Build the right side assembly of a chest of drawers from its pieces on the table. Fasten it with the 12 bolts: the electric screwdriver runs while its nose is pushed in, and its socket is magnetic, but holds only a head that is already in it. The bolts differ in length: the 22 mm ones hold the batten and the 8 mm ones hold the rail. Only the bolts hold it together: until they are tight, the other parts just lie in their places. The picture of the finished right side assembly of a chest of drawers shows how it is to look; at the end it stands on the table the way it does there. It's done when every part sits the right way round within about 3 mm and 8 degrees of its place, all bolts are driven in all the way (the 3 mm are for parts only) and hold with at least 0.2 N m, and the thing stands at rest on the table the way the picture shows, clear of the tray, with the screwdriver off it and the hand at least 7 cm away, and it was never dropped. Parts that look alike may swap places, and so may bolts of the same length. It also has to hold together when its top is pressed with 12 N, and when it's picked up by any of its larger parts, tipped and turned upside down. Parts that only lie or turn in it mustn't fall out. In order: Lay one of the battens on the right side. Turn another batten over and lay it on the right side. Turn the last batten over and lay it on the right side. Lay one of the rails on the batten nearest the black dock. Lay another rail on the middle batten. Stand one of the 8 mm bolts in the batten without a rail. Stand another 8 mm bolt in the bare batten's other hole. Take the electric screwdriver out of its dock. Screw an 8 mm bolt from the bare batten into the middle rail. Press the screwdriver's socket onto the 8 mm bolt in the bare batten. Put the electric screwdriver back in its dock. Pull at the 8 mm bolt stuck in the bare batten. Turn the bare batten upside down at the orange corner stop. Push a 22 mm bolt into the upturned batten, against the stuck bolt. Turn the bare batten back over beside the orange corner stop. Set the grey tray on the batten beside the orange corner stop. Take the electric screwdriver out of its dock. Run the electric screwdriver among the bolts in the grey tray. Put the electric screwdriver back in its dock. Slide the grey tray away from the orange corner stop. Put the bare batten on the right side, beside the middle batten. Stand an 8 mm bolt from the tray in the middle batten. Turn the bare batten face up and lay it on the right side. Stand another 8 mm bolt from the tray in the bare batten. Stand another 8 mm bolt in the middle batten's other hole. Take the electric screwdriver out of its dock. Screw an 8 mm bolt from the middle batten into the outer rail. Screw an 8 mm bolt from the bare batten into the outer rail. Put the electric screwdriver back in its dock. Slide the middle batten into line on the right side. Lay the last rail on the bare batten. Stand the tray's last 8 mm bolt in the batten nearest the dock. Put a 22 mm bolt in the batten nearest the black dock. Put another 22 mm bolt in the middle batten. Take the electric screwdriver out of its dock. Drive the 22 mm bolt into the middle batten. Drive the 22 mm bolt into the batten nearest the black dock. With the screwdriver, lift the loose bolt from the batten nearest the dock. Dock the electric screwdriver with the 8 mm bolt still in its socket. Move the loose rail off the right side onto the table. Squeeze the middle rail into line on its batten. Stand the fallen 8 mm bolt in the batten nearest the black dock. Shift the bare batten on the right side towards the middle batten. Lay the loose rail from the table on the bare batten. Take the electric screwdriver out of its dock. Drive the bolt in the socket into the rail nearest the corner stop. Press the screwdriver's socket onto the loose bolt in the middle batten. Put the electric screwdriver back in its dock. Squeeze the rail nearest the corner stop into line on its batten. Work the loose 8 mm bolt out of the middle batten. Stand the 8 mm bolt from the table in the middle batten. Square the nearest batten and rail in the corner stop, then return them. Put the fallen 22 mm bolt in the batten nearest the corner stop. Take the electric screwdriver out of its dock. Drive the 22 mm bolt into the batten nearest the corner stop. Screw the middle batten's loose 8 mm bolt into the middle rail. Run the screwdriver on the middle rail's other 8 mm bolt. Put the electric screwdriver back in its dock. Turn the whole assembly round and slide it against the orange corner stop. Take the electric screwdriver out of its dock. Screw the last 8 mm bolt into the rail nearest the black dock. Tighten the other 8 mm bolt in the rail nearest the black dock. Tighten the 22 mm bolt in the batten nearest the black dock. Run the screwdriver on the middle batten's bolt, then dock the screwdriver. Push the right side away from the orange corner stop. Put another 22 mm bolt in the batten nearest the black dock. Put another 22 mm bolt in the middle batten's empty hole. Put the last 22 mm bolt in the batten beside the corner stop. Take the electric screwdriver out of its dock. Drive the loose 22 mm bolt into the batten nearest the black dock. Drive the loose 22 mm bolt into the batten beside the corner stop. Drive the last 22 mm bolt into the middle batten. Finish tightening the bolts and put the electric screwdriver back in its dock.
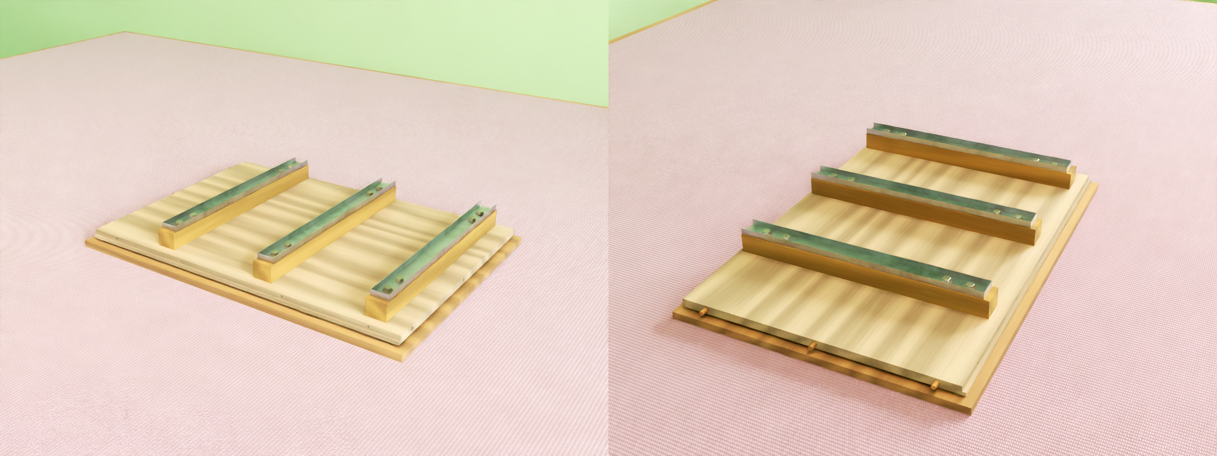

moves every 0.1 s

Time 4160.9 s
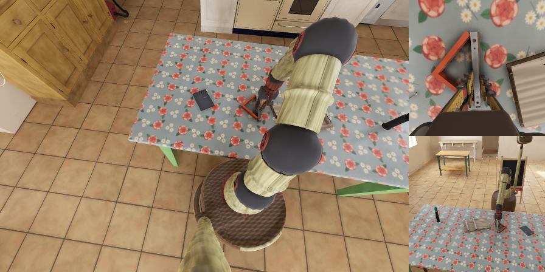C566 R586710390500600501600500495017e564559327

hold
hold
hold
hold
